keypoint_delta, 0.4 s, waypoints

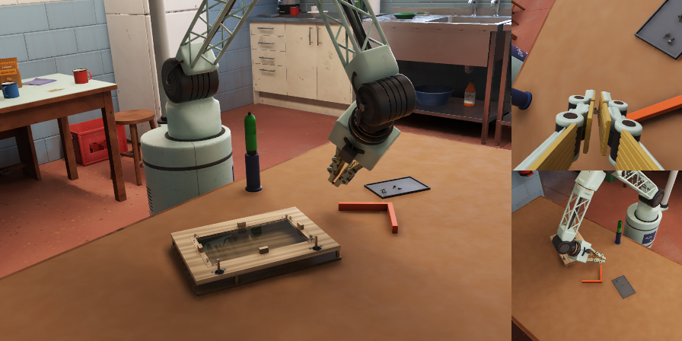R 180 484 1233, -17 71 68, 74 55 -40, 6. Base. Camera 574, -2 35 94, 100 5 0

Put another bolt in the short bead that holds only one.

R399472463511530474498533449 B500500500
